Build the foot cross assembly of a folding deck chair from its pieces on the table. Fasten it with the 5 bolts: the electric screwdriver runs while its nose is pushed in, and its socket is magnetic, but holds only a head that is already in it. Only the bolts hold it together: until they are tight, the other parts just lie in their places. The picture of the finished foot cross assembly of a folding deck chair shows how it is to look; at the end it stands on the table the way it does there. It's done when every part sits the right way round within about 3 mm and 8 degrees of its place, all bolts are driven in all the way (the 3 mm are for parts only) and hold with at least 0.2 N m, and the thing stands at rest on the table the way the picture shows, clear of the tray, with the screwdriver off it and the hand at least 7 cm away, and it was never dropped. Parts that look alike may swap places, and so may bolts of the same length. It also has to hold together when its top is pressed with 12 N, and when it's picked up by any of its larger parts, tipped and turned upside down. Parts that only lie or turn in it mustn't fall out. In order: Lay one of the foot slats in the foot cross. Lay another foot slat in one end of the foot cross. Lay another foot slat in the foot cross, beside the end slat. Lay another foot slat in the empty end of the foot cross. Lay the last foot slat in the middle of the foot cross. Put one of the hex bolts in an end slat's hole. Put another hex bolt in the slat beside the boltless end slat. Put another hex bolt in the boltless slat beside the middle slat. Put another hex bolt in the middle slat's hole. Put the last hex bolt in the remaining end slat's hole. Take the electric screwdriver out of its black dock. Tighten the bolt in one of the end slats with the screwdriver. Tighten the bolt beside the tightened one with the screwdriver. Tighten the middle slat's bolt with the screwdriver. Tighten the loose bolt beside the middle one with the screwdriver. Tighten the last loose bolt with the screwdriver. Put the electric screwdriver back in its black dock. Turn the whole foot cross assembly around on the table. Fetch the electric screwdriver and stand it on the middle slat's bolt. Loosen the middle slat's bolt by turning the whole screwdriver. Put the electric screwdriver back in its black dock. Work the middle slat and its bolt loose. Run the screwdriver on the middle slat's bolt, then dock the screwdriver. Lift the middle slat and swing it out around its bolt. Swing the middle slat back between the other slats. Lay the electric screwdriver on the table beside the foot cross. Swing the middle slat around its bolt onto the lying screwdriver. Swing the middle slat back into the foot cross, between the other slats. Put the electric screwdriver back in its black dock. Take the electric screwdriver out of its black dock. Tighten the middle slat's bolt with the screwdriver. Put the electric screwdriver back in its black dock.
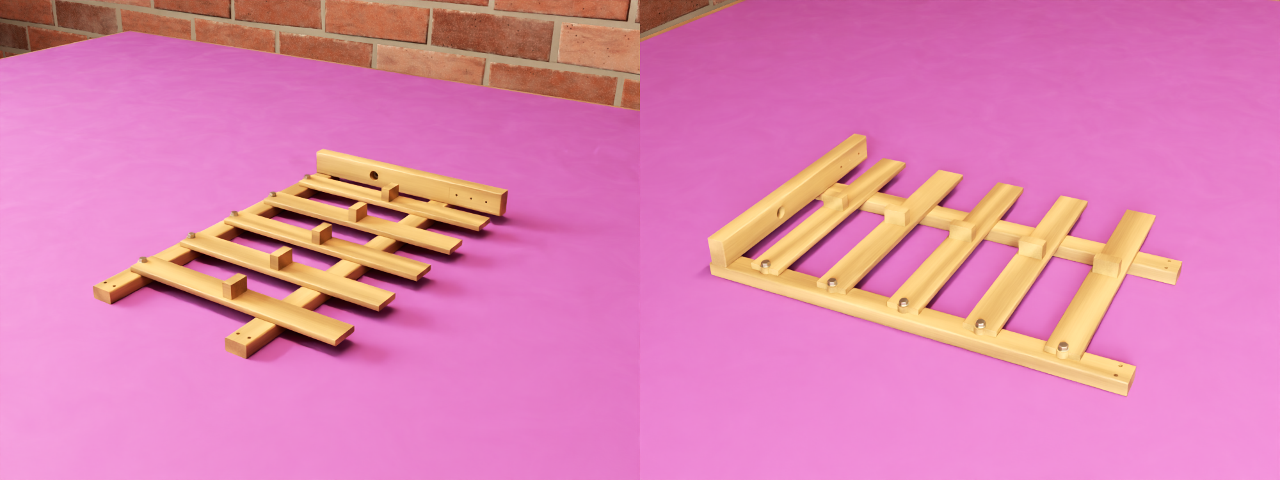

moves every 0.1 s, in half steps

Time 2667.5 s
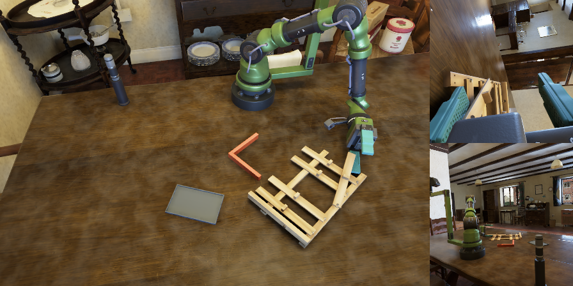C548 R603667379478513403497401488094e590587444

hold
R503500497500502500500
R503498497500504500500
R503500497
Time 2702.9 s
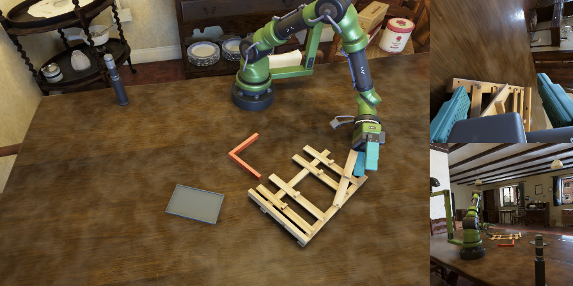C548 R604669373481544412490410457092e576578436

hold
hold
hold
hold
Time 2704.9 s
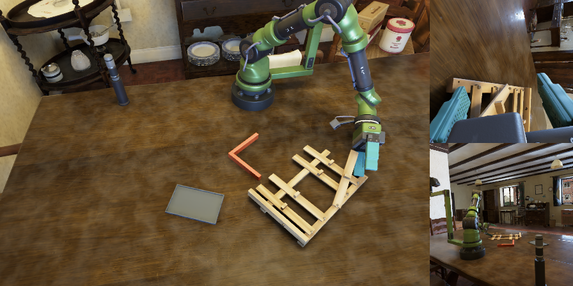C548 R604669373481544412489410457092e576578436

hold
hold
hold
hold
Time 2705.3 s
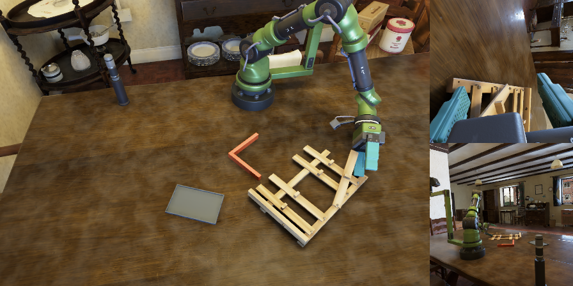C548 R604669373481544412489410457092e576578436

hold
hold
hold
hold
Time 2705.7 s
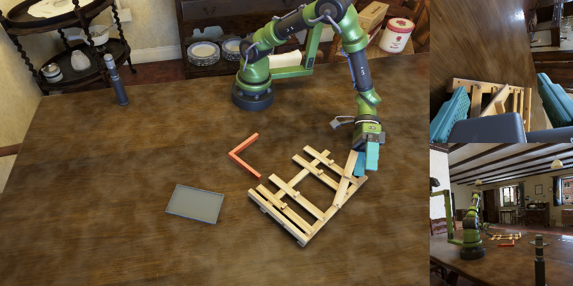C548 R604669373481544412489410457092e576578436

hold
hold
hold
hold
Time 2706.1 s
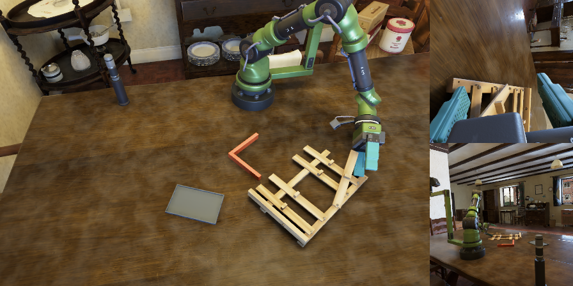C548 R604669373481544412489410457092e576578436

hold
hold
hold
hold
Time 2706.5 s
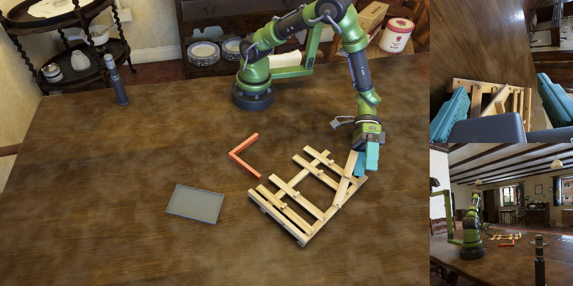C548 R604669373481544412489410457092e576578436

hold
hold
hold
hold
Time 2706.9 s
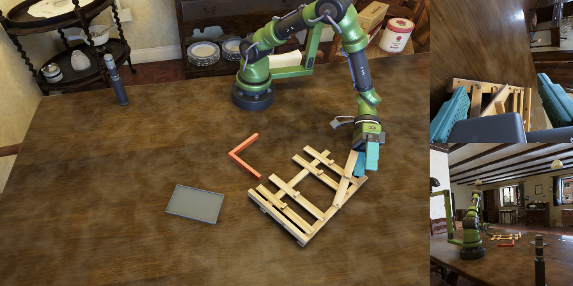C548 R604669373481544412489410457092e576578436

hold
hold
hold
hold
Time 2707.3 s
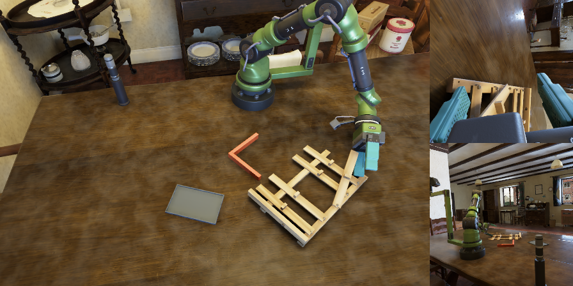C548 R604669373481544412489410457092e576578436

hold
hold
hold
hold
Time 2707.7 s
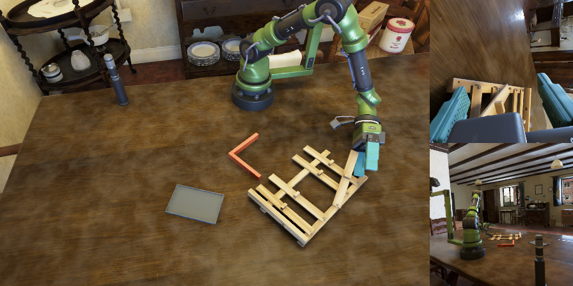C548 R604669373481544412489410457092e576578436

hold
hold
hold
hold
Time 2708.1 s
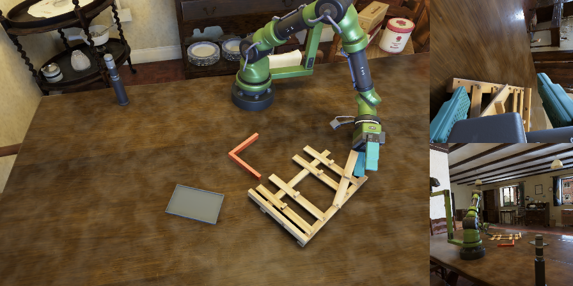C548 R604669373481544412489410457092e576578436

hold
hold
hold
hold
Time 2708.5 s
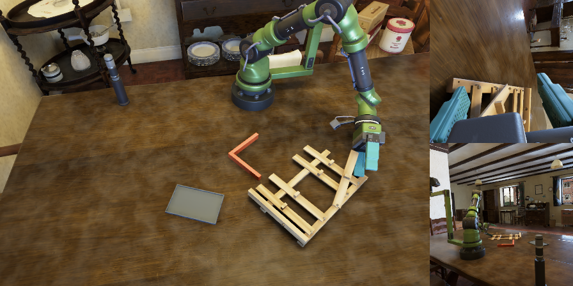C548 R604669373481544412489410457092e576578436

hold
hold
hold
hold
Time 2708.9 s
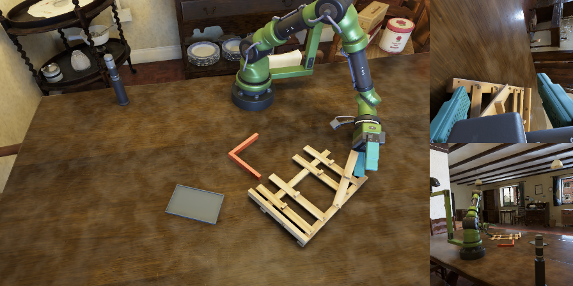C548 R604669373481544412489410457092e576578436

hold
hold
hold
hold
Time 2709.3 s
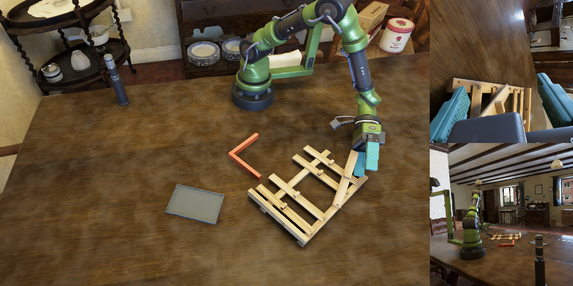C548 R604669373481544412489410457092e576578436

hold
hold
hold
hold
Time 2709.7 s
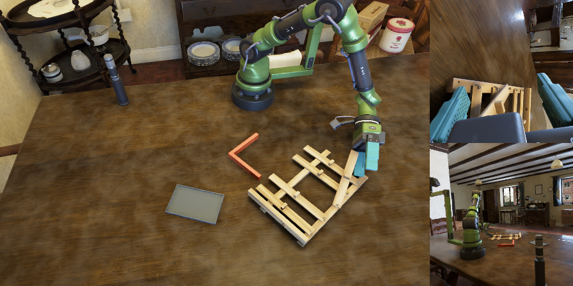C548 R604669373481544412489410457092e576578436

hold
hold
hold
hold
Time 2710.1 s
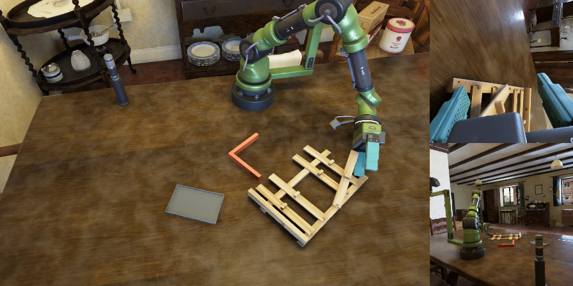C548 R604669373481544412489410457092e576578436

hold
hold
hold
hold
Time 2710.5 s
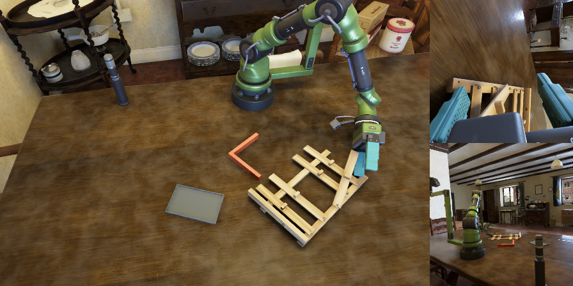C548 R604669373481544412489410457092e576578436

hold
hold
hold
hold
